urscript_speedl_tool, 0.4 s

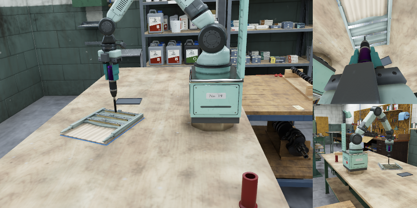R -215 301 1249, 0 100 0, -89 0 46, 34. Camera 1284, -2 33 94, 100 5 0

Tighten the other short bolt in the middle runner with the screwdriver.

speedl(in_tool([-0.001, -0.088, 0.019, 0.00, 0.00, 0.00]), a=5)
rq_move(255)
